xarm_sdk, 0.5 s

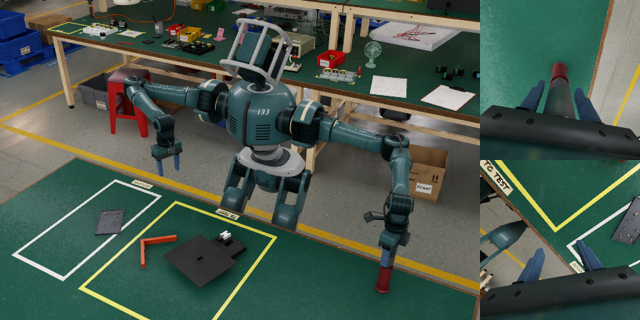R 320 -251 172, 0 0 -100, 91 -42 0, 60. L 355 627 139, 0 -1 -100, -99 17 0, 56. Base. Camera 1550 766 1202, -74 -42 -53, -49 87 -1
right.set_servo_cartesian([319.8, -250.5, 172.0, -179.8, 0.0, 65.1])
right.set_gripper_position(465)
left.set_servo_cartesian([355.5, 627.2, 139.1, -179.8, -0.3, -99.7])
left.set_gripper_position(434)
base.move(0.0, 0.0, 0.0)

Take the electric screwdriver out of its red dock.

left.set_servo_cartesian([355.5, 627.4, 138.9, -179.8, -0.2, -99.7])
left.set_gripper_position(125)
base.move(0.0, 0.2, 0.0)
